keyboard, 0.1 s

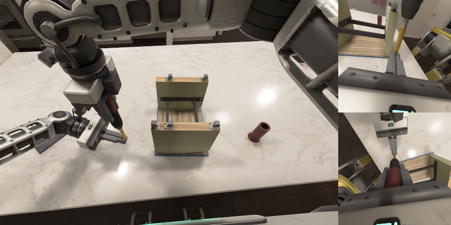R -145 283 217, 0 100 0, 8 0 100, 30. L -156 441 219, 95 24 -18, -19 0 -98, 2. Base. Head -4 53. Camera 1306, 0 80 60, 100 0 0

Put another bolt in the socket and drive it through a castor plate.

R> x10 L> z15
